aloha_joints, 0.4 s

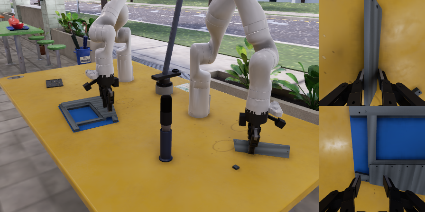R joints 60 50 16 77 -14 55 -49, 418 120 68, 1 0 -100, -14 -99 0, 51. L joints -65 36 17 124 -26 23 -27, 140 676 25, 0 0 -100, 76 64 0, 28. Camera 914 1144 536, -56 -73 -39, -79 61 0
[-1.127, 0.633, 0.297, 2.171, -0.456, 0.400, -0.470, 0.33, 1.050, 0.868, 0.281, 1.344, -0.249, 0.963, -0.857, 0.60]

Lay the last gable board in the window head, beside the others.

[-1.134, 0.638, 0.290, 2.177, -0.461, 0.387, -0.464, 0.00, 1.050, 0.868, 0.281, 1.344, -0.249, 0.964, -0.857, 0.60]
